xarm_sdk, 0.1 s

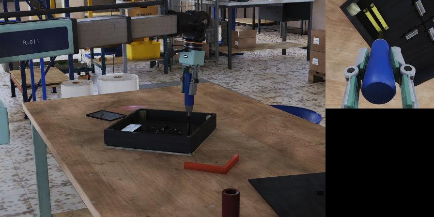R 775 208 194, -14 -3 -99, -25 97 1, 31. Base. Camera 16 -1396 583, 37 90 -25, 92 -39 -2
arm.set_servo_cartesian([774.8, 207.5, 194.5, 179.6, -8.3, -165.4])
arm.set_gripper_position(275)
base.move(0.0, 0.0, 0.0)

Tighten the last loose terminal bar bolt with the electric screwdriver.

arm.set_servo_cartesian([774.3, 207.5, 207.0, 179.8, -8.2, -165.5])
arm.set_gripper_position(191)
